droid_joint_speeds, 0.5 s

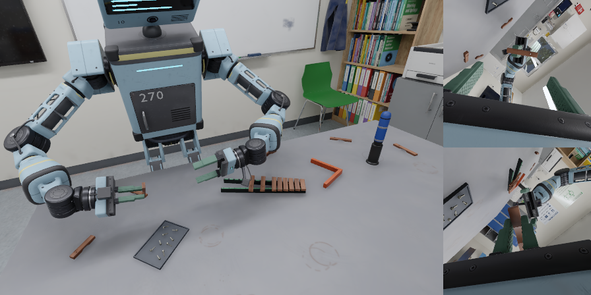R joints 60 49 -59 86 146 -57 -62, 472 -150 125, 0 98 -17, -79 11 60, 15. L joints 65 40 -67 91 143 -42 28, 477 37 148, 2 -99 -13, 54 -10 84, 110. Torso joints 449. Base. Camera 1097 -61 585, -84 25 -49, 32 95 -7

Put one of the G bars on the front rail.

[-0.19, -0.34, 0.22, -0.03, -0.06, 0.03, -0.22, 0.92, -0.19, -0.34, 0.24, -0.15, -0.13, -0.04, -0.09, 0.00, 0.001, 0.000, 0.000, 0.000]
